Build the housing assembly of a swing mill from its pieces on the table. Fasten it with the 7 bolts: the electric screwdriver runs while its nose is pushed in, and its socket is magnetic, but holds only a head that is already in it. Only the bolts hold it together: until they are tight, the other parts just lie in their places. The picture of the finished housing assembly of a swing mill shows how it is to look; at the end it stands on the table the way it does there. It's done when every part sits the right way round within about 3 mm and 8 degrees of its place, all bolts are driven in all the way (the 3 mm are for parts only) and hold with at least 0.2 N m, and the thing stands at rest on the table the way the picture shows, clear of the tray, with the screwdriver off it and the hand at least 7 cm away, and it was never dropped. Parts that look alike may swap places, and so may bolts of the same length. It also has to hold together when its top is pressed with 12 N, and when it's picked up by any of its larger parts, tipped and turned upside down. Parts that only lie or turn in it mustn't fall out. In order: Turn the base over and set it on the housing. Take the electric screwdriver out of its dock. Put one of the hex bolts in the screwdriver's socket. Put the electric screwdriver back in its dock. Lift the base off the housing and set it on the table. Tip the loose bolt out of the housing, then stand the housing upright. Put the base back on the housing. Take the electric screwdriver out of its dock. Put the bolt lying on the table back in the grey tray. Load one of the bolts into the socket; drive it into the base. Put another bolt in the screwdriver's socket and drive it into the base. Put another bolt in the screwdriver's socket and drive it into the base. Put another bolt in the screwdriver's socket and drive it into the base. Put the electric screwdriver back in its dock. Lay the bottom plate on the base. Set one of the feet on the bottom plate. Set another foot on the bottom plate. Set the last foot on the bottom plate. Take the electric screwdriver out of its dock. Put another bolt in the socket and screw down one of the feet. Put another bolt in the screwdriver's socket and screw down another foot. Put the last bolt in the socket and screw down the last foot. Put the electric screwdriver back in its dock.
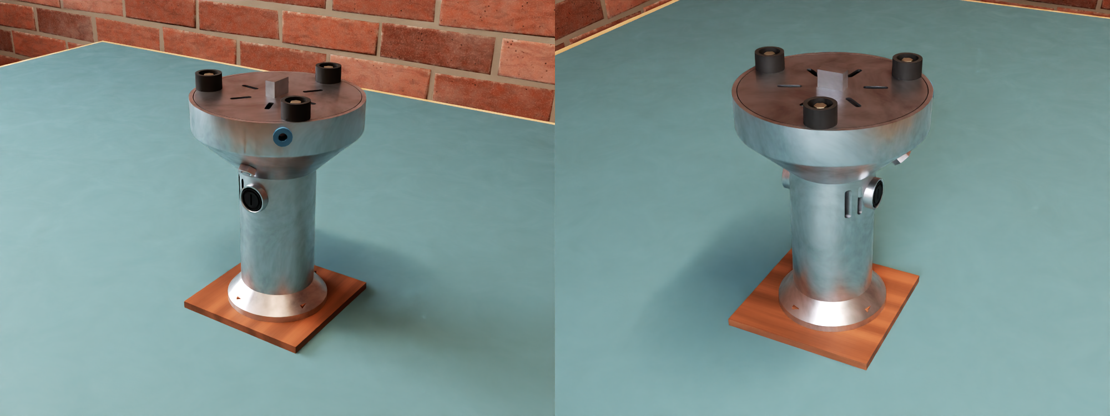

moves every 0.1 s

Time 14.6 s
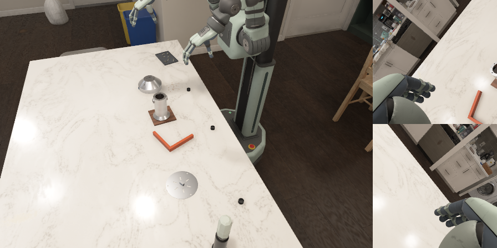C545 R453620526500600500404500471081t513490603i518589604m503589605r489590602e518581589 L510622455500600500596500529081t513510603i518411604m503411605r489410602e562568521

R501499502 L501499501
hold
hold
hold
hold
hold
hold
R501500501
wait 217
L501500502
R501500502e497495502 Le496496500
Re495491504 Le495492500
Re494489504 Le494490499
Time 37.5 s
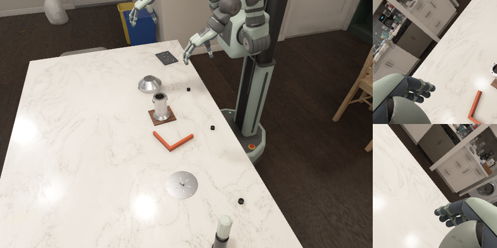C545 R453620526500600500404500471081t513490603i518589604m503589605r489590602e517579590 L510622455500600500596500529081t513510603i518411604m503411605r489410602e561566521

Re494488504 Le493488499
Re493486504 Le493486499
Re492485504 Le492485498
Re491484504 Le491484498
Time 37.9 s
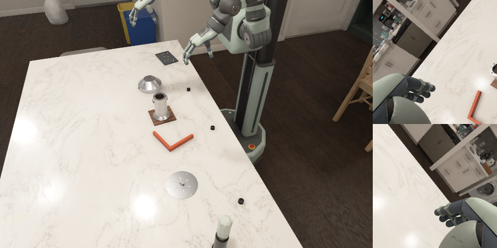C545 R453620526500600500404500471081t513490603i518589604m503589605r489590602e514573592 L510622455500600500596500529081t513510603i518411604m503411605r489410602e558560521

Re491483504 Le491482497
Re491483503 Le490482496
Re491483502 Le490482495
Re491485501 Le491483495
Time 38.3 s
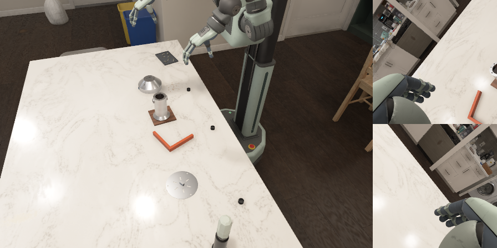C545 R453620526500600500404500471081t513490603i518589604m503589605r489590602e510565594 L510622455500600500596500529081t513510603i518411604m503411605r489410602e554551519

Re492486501 Le491484494
Re493487500 Le492485494
Re493488500 Le492486494
Re494490499 Le493489495
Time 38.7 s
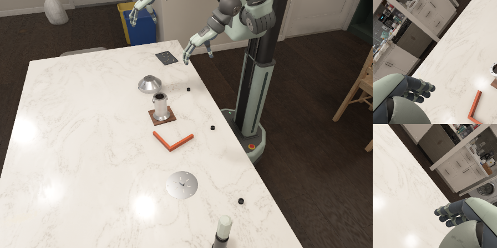C545 R453620526500600500404500471081t513490603i518589604m503589605r489590602e507558594 L510622455500600500596500529081t513510603i518411604m503411605r489410602e551544517

Re495492499 Le494491495
hold
R501498501e497496499 L501498501e497495497
hold
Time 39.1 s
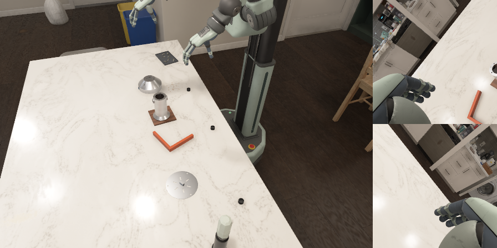C545 R453620526500600500404501471081t513490603i518589604m503589605r489590602e506555594 L510622455500600500596500529081t513510603i518411604m503411605r489410602e550541516

hold
hold
hold
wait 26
Rr500497501
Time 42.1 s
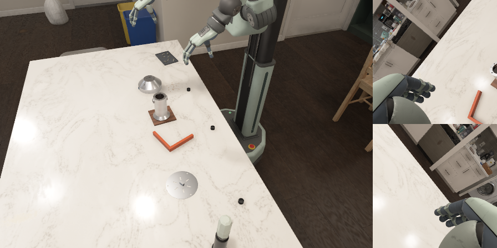C545 R453620526500600500404500471081t513490603i518589604m503589605r489590602e506555594 L510622455500600500596500529081t513510603i518411604m503411605r489410602e550541516

Ri501500500m501500500r500480499
Ri502500500r501451484
Rm502500500r502449462
Rr502465457
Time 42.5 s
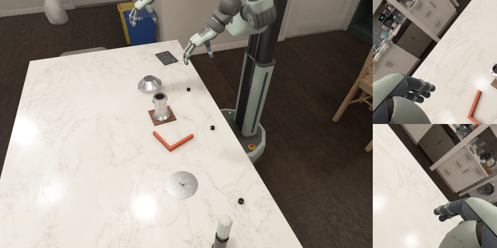C545 R453620526500600500404500471081t513490603i519589604m504589605r490545588e506555594 L510622455500600500596500529081t513510603i518411604m503411605r489410602e550541516

hold
hold
Rr500500495
Rr500501497
hold
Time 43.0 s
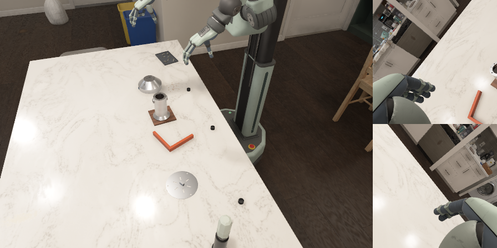C545 R453620526500600500404500471081t513489603i520589604m505589605r491533556e506555594 L510622455500600500596500529081t513510603i518411604m503411605r489410602e550541516

hold
Rr500500499
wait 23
Rt500501500i500497501m500499500
R499504504500501501500t500504501i500493501m500496500
R496510507500502501500t500507501i500490501m500492500
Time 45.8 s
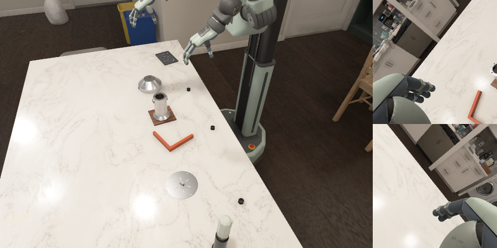C545 R453621527500600500404500472081t513492604i520584605m505587605r491534555e506555594 L510622455500600500596500529081t513510603i518411604m503411605r489410602e550541516

R492519512499504501500t500509501i500489500m500490500
R489527516499505502500t500511501i500490500m500489500 L500499502
R486533519500506504500t500511500i500490500m500489500
R484538521500507504500t500511500i500489500m500489500
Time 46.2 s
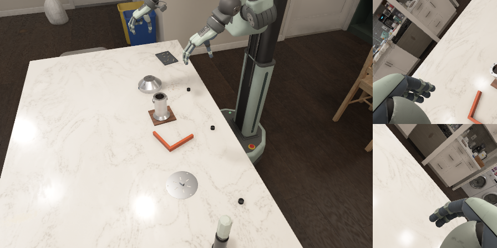C545 R447634534496600500402496480056t513504605i520571606m505574605r491534555e501559596 L510622456500600500596500529081t513510603i518411604m503411605r489410602e550541516

R485540521500507504500t500510500i500489500m500489500
R486540521500507504500t500511500i500496500m500489500
R486539521499508504500t500509500i500496500m500495500
R487537521499508504500t500503500i500497500m500495500
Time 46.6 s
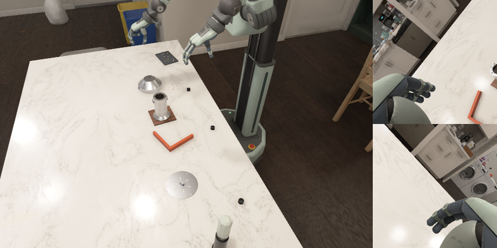C545 R440652543490600500401490492035t513516605i520563606m505563605r491534555e494566595 L510622455500600500596500529081t513510603i518411604m503411605r489410602e550541516

R487537522500507504500t500503500
R486536522500507504500t500505499i500497499m500496499
R486536522499508503500t501516497i500492499m500492498r500500498
R487534520499507503500t500501500i501500500m500501500r500500499
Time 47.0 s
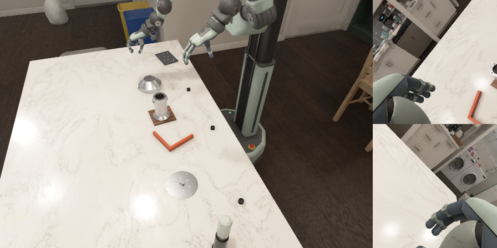C545 R433669552485599501401485503021t513524603i520557605m505557604r491534554e488576593 L510622455500600500596500529081t513510603i518411604m503411605r489410602e550541516

R488531518500506504500m500502501r500500501
R490527516500506504500
R492523515500505503500i500502500r500500501
R494520513500504502500
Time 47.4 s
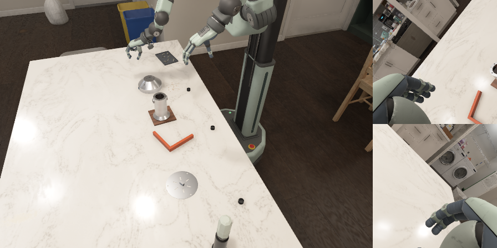C545 R428680558481598503403480511030t513519605i520561605m505561605r491534556e484586592 L510622455500600500596500529081t513510603i518411604m503411605r489410602e550541516

R496516510500503501500
R497511506500502501500
R499506504
R500501502
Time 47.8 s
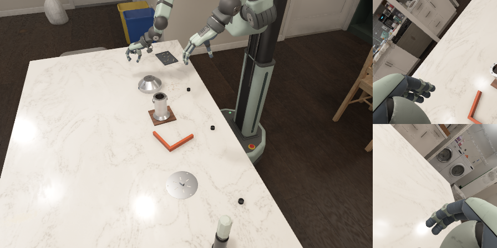C545 R427685560480598503403479513030t513518605i520561605m505561605r491534556e483591591 L510622456500600500596500529081t513510603i518411604m503411605r489410602e550541516

hold
hold
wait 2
B498504500
B491514500
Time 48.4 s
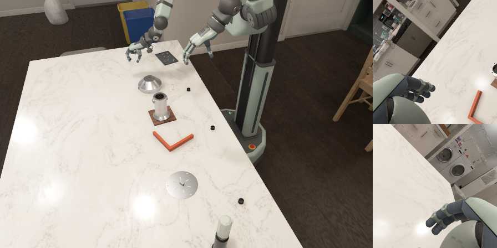C545 R427685560480598503403480513030t513518605i520561605m505561605r491534556e484591591 L510622455500600500596500529081t513510603i518411604m503411605r489410602e550541515

B482526500
R505497497500500501500 B476536500
B473540501
B475537501
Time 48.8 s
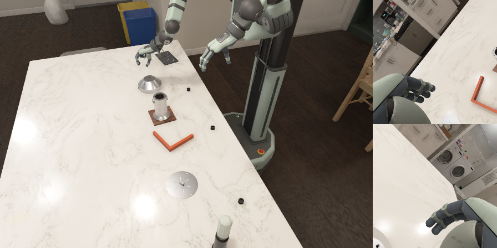C545 R444684547479598503403479513030t513518605i520561605m505561605r491534556e497591580 L527622442499600501596500529081t513510603i518411604m503411605r489410602e564541504

B481528500
B490515500
hold
hold
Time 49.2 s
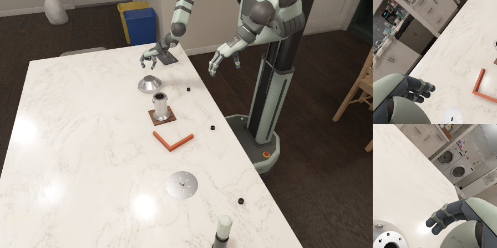C545 R448685543480598503403479513030t513518605i520561605m505561605r491534556e504592574 L531622438500600500596500529081t513510603i518411604m503411605r489410602e571541499

hold
hold
hold
hold
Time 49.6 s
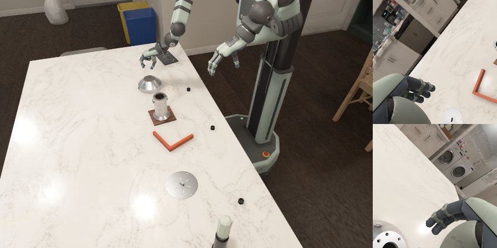C545 R448685543479598503403479513030t513518605i520561605m505561605r491534556e504591574 L532622438500600501596500529081t513510603i518411604m503411605r489410602e571541498

hold
hold
hold
hold
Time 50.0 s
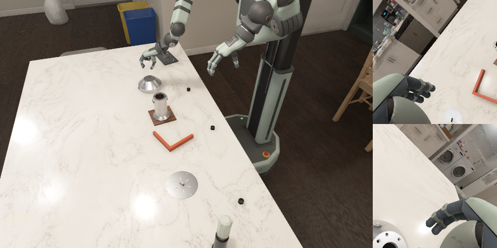C545 R448685543480598503403479513030t513518605i520561605m505561605r491534556e504591574 L531622438500600500596500529081t513510603i518411604m503411605r489410602e571541498

hold
hold
hold
hold
hold
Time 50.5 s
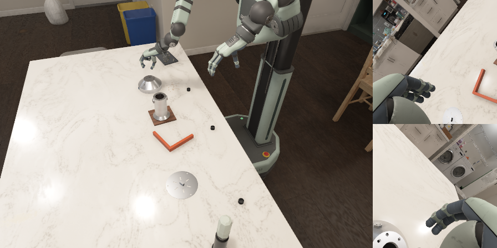C545 R448685543479598503403479513030t513518605i520561605m505561605r491534556e504591574 L531622438500600500596500529081t513510603i518411604m503411605r489410602e571541498

hold
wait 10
R501500501
R500504501
R500509501
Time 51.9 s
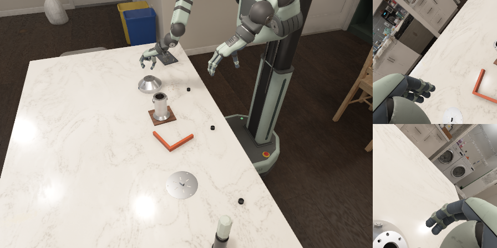C545 R448686543479598503403479513030t513518605i520561605m505561605r491534556e504592574 L531622438500600500596500529081t513510603i518411604m503411605r489410602e571541498

R500512500
R500512500
R500510501
R500507501
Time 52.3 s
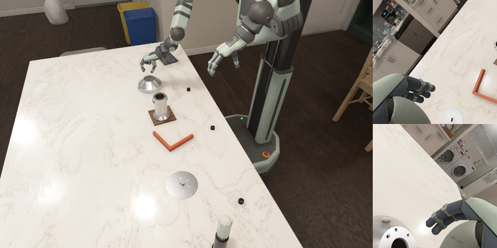C545 R447691543480598503403479513030t513518605i520561605m505561605r491534556e504596573 L531622438500600500596500529081t513510603i518411604m503411605r489410602e571541498

R501504501
hold
hold
hold
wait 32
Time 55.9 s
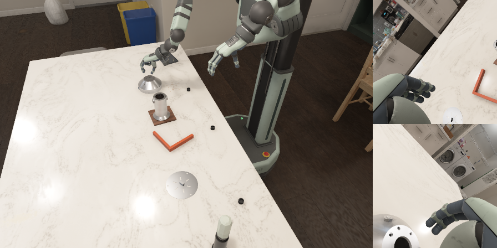C545 R447692543479598503403479513030t513518605i520561605m505561605r491534556e504597572 L531622438500600500596500529081t513510603i518411604m503411605r489410602e571541498

R499501501
R497505499500500502500
R495508498500500503500
R494509499501501504500
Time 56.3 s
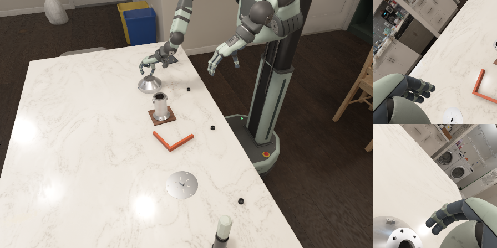C545 R445695542477597503404476513030t513518605i520561605m505561605r491534556e504600571 L531622438500600500596500529081t513510603i518411604m503411605r489410602e571541498

R494509500501500504500
R497511501500500503500
R498511502500500503500
R498509502500500504500
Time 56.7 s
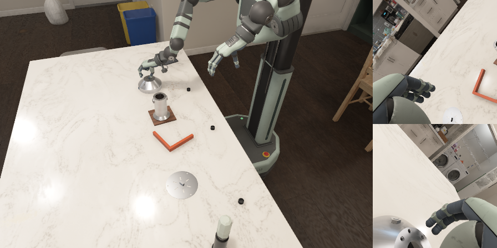C545 R443700542472596504405471513030t513518605i520561605m505561605r491534556e505607569 L531622438500600500596500529081t513510603i518411604m503411605r489410602e571541498

R498506502500500505500
R498505502501500506500
R498504501501500508500t500502500m500499500
R500503501501500511500t500507499i499498500m500497499r500500499
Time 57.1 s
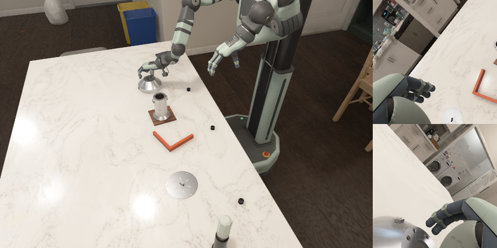C545 R442702542461592505409461513029t513519605i520561605m505560605r491534556e506612567 L531622438500600500596500529081t513510603i518411604m503411605r489410602e571541498

R501502501502500513500t501512497i499495499m500494498r500500498e505524496
R503502501502500514500t501518495i499491498m500491497r500500497
R503502501501500511500t502518494i499490498m500491497e505522499
R502500501501500505500t501515495m500493498r500500498
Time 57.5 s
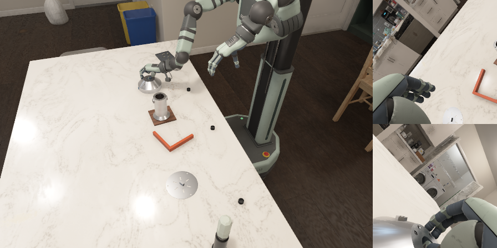C545 R442703541447585507416447512009t513531602i519553604m505552603r491534553e508622565 L531622438500600500596500529081t513510603i518411604m503411605r489410602e571541498

R501499502t501513496i500495499m500495499r500500498
Ri500494499m499495499r500500498
Rt501514495m499493499r500500498
Rt501515494i499493498m499492498r500500498
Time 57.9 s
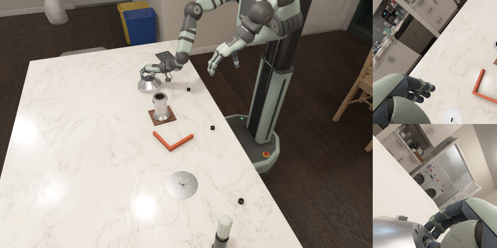C545 R442703542446584508417446512008t513532603i520552604m505552604r491534550e508623565 L531622438500600500596500529081t513510603i518411604m503411605r489410602e571541498

Ri499492498r500501498
Rm500492497r500501498
Ri499493498r500501498
Rt502516494
Rr500501499
hold
Rr500501499
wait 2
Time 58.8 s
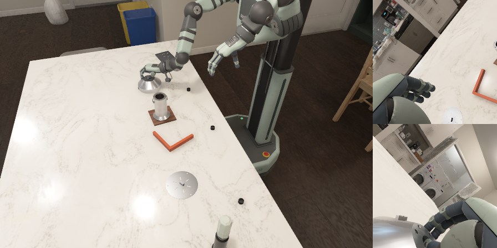C545 R442703542446584508417445512008t513532603i519552605m505552604r491536547e508623565 L531622438500600500596500529081t513510603i518411604m503411605r489410602e571541498

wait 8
Rm500492496
hold
Lt500499500i500501500m500501500r500502500
R501493501 L499499504502503499500t500496501i500504501m500505500r500505500
R501487501 L497499508505507497500t500492501i500508501m500508500r500508500
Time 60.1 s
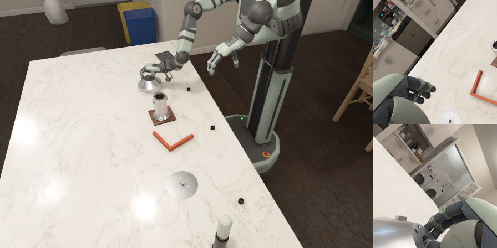C545 R442701542446584508417446512007t514532603i519551604m505551604r491536547e508622565 L531622439501600503597498526081t513508604i518414605m503413605r490413602e571541497

R500478501 L494500510508512494500t500490501i500510501m500511500r500510500
R501472501499500499500 L490500513511516492500t500489500i500511500m500511500r500511500
R506471500493501496500 L487501516514519492500t500489500i500510500m500511500r500511500
R512473499486502494500 L484502519517521493500t500489500i500511500m500511500r500511500
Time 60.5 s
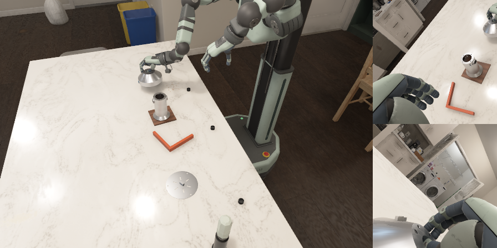C545 R444690541450586502415450516007t514532603i519551604m505551604r491536547e505611567 L526622446516597519599484498056t513495604i518427605m503427605r490426602e570542488

R515475498481503492500 L484501521518521494500t500489500i500511500m500511500r500511500
R516478498479503491500m499493497 L484500521518521496500t500495500i500501500m500501500r500505500
R517480498479502491500 L484500522520520498500t501484498i500507499m500503499r500505500e505529445
R518481497479502490500 L483501523522519500500t502473493i500514497m500507498r500503500e509538441
